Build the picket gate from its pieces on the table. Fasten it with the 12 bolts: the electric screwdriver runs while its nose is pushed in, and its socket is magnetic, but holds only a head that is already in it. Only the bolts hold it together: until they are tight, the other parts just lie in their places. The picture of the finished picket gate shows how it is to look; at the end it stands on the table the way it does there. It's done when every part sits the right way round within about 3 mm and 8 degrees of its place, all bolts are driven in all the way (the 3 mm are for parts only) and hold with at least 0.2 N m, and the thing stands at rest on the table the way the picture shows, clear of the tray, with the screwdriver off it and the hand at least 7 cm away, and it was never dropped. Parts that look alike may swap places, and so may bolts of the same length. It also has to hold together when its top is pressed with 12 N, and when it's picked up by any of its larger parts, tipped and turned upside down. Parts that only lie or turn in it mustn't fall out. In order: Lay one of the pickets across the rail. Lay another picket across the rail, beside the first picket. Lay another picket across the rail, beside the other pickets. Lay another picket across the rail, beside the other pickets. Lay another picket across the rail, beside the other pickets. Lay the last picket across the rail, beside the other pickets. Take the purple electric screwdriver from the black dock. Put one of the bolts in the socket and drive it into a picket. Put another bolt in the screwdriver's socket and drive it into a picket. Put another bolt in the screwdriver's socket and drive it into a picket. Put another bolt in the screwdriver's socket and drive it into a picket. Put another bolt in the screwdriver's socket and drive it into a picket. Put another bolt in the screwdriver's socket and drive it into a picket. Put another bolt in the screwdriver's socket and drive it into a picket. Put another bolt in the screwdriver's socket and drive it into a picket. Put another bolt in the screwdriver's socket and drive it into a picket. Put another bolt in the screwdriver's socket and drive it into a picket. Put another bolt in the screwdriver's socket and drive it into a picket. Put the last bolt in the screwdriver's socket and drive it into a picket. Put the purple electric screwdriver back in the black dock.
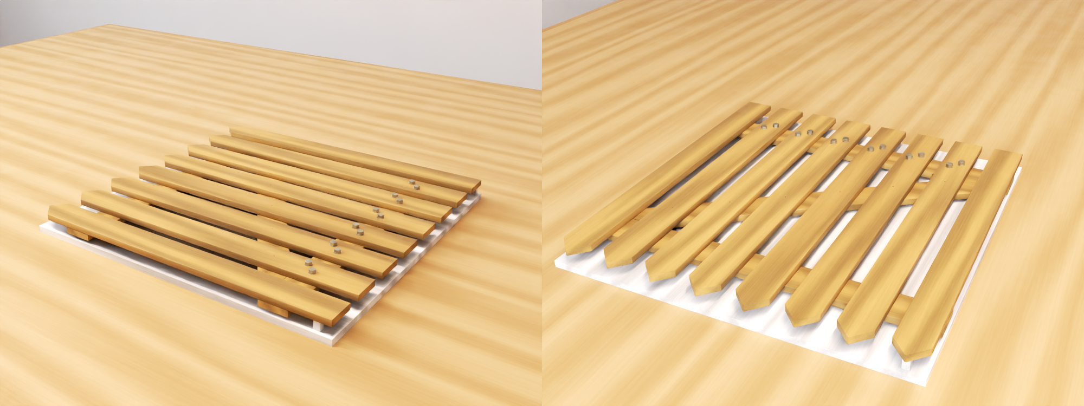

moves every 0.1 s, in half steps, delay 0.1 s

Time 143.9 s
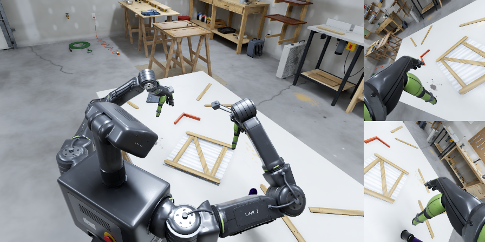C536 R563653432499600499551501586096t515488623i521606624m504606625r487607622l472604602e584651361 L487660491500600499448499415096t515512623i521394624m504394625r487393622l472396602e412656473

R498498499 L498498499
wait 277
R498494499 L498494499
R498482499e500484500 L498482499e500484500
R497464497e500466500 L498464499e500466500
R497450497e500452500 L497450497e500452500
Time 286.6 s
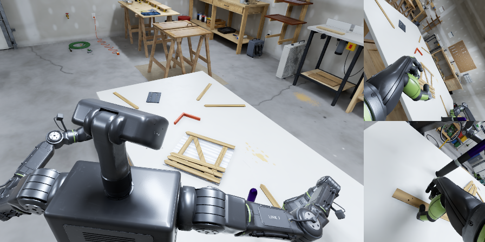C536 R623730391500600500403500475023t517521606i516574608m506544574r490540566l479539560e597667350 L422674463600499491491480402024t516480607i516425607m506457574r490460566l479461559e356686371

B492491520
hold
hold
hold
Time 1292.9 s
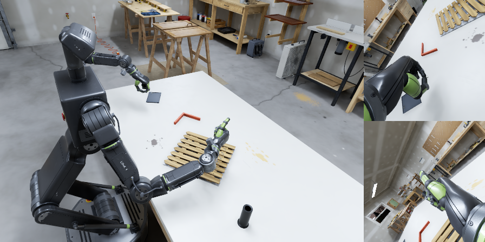C536 R548673482475489596596484523000t566594579i522535564m505532558r488529553l473535567e467701404 L446693587499600500401499512000t518460606i519447608m506456569r490459562l478460555e347644602

R497512500
R496508499 Lt499499499
R497502497
R498500499
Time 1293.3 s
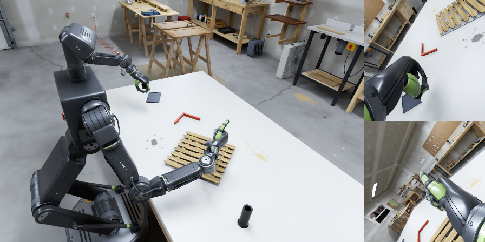C536 R547676482475489596596484523000t566594579i522535564m505532558r488529553l473535567e467702405 L446694587499600500401499512000t517461606i519447608m506456569r490459562l478460555e347644602

R498500499
R498500499
hold
hold
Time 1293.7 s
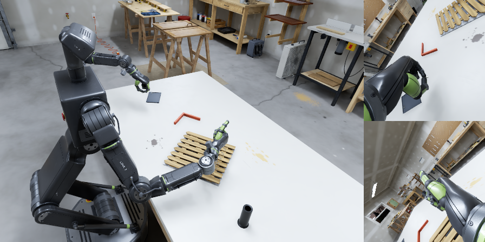C536 R547676482475489596596484523000t566594579i522535564m505532558r488529553l473535567e466702405 L446693587499600500401499512000t517461605i519447608m506456569r490459562l478460555e347644602

hold
Lt501499500
hold
hold
hold
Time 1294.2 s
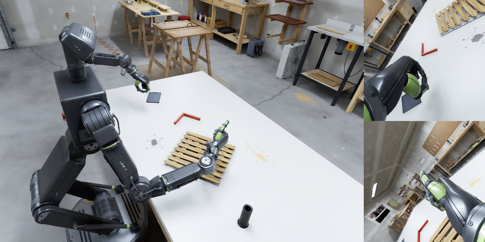C536 R547676482475489596596484523000t566594579i522535564m505532558r488529553l473535567e466702405 L446693587499600500401499512000t518461606i519447608m506456569r490459562l478460555e347644602

hold
hold
hold
hold
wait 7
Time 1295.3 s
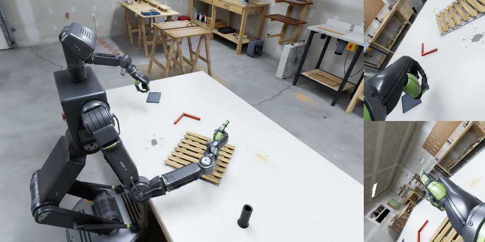C536 R547676482475489596596484523000t566594579i522535564m505532558r488529553l473535567e466702405 L446693587499600500401499512000t518461606i519447608m506456569r490459562l478460555e347644602

hold
R499500502
R500502503 Li500501500
R500502503
hold
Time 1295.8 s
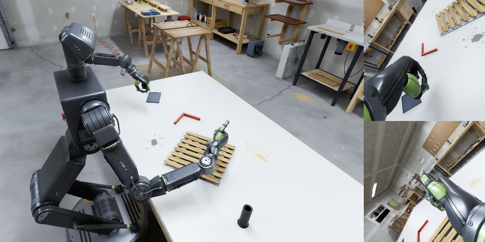C536 R548677482475489596596484523000t566594579i522535564m505532558r488529553l473535567e466702406 L446694587499600500401499512000t518461606i519447608m506456569r490459562l478460555e347644602

Lt500498499
hold
hold
hold
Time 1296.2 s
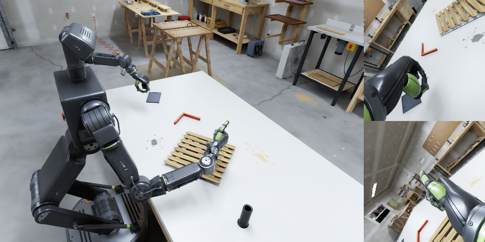C536 R548677482475489596596484523000t566594579i522535564m505532558r488529553l473535567e466702406 L446693587499600500401499512000t517460606i519447608m506456569r490459562l478460555e347644602

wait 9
R498502496
R498506496
R498506496
R498504499
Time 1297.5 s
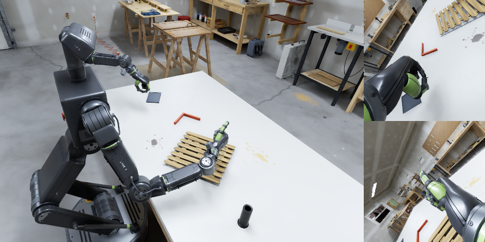C536 R548678482475489596596484523000t566594579i522535564m505532558r488529553l473535567e466702406 L446693587499600500401499512000t517460606i519447608m506456569r490459562l478460555e347644602

R497504500
R497504500
R498506499
R498508499
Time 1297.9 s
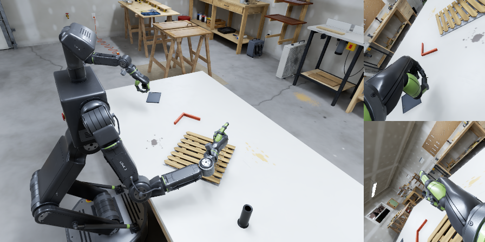C536 R548680482475489596596484523000t566594579i522535564m505532558r488529553l473535567e466703407 L446693587499600500401499512000t517460606i519447608m506456569r490459562l478460555e347644602

R498510499
R498496499 Li500502499
hold
hold
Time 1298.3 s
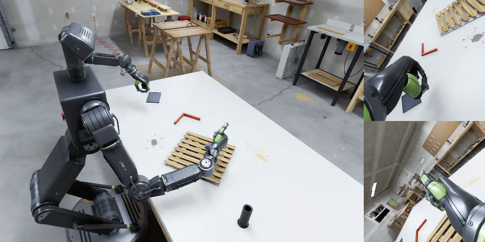C536 R547680482475489596596484523000t566594579i522535564m505532558r488529553l473535567e466703407 L446694587499600500401499512000t517460606i519447608m506456569r490459562l478460555e347644602

hold
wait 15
R498502499
R498506499
R500508500
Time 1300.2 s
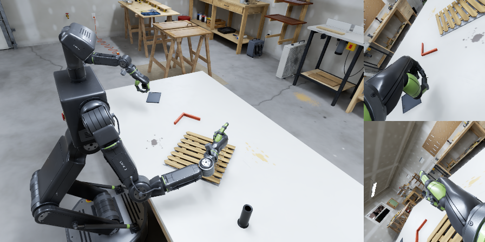C536 R548680482475489596596484523000t566594579i522535564m505532558r488529553l473535567e466703407 L446693587499600500401499512000t517460606i519447608m506456569r490459562l478460555e347644602

R500508500
hold
R498508499
hold
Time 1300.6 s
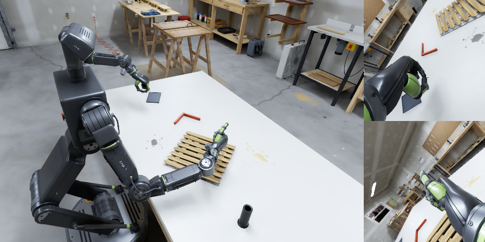C536 R547680482475490596596484523000t566594579i522535564m506532558r488529553l473535567e466703407 L446693587499600500401499512000t517460606i519447608m506456569r490459562l478460555e347644602

hold
hold
hold
Re493514525
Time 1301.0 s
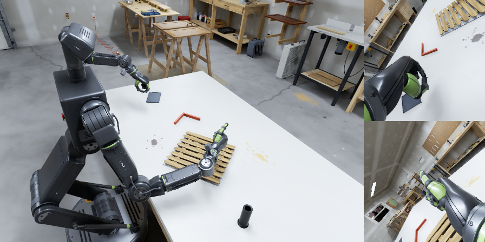C536 R547680482475490596596484524000t566594579i522535564m506532558r488529553l473535567e466703407 L446693587499600500401499512000t517460606i519447608m506456569r490459562l478460555e347644602

hold
R500508500
hold
R501510498
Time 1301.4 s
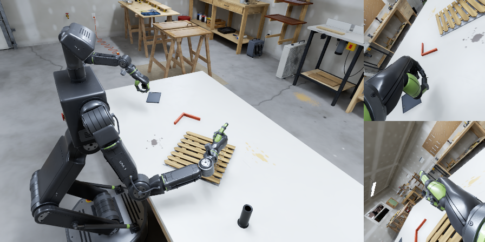C536 R547681482475490596596484524000t566594579i522535564m506532558r488529553l473535567e465705410 L446693587499600500401499512000t517460606i519447608m506456569r490459562l478460555e347645602

hold
hold
hold
R500510497
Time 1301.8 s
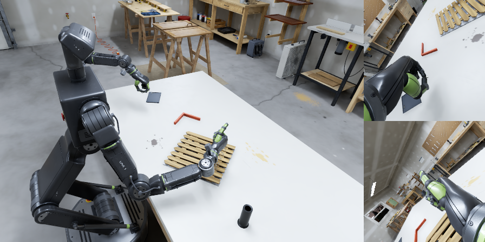C536 R547681482475490596596484524000t566594579i522535564m506532558r488529553l473535567e465705410 L446693587500600500401499512000t517460606i519447608m506456569r490459562l478460555e347645602

hold
hold
hold
hold
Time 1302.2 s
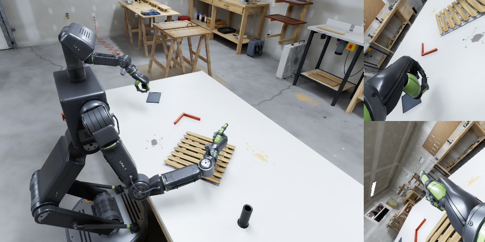C536 R547681482475490596596484524000t566594579i522535564m506532558r488529553l473535567e465705410 L446693587500600500401499512000t517460606i519447608m506456569r490459562l478460555e347645602

R501510498
hold
hold
hold
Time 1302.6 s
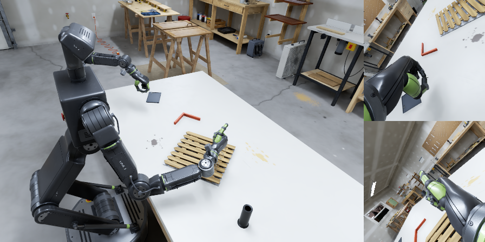C536 R547681482475490596596484524000t566594579i522535564m506532558r488529553l473535567e465705410 L446693587500600500401499512000t517460606i519447608m506456569r490459562l478460555e347645602

hold
R500510497
hold
hold
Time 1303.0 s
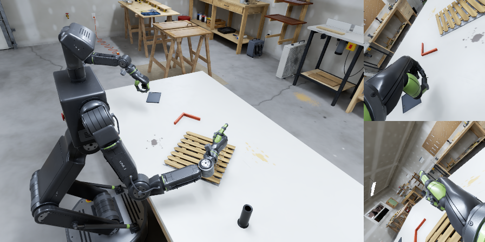C536 R547682482475490596596484524000t566594579i522535564m506532558r488529553l473535567e465705410 L446693587500600500401499512000t517460606i519447608m506456569r490459562l478460555e347645602

hold
hold
R501510498
hold
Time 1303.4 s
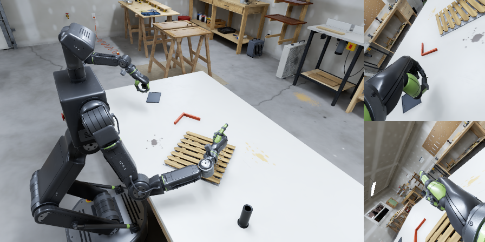C536 R547682482475490596596484524000t566594579i522535564m506532558r488529553l473535567e465705410 L446693587500600500401499512000t517460606i519447608m506456569r490459562l478460555e347645602

hold
hold
R500510497
hold
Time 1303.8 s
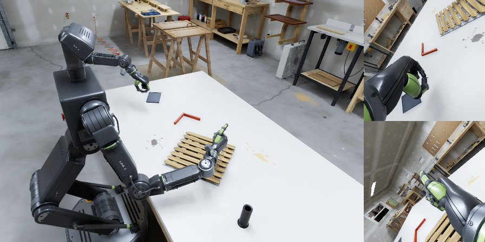C536 R547682482475490596596484524000t566594579i522535564m506532558r488529553l473535567e465705410 L446693587500600500401499512000t517460606i519447608m506456569r490459562l478460555e347645602

hold
hold
hold
R501510498
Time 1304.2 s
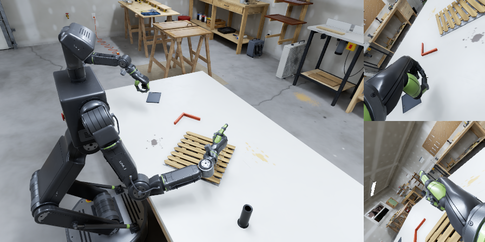C536 R547682482475490596596484524000t566594579i522535564m506532558r488529553l473535567e465705410 L446693587500600500401499512000t517460606i519447608m506456569r490459562l478460555e347645602

hold
hold
hold
Rr500502497
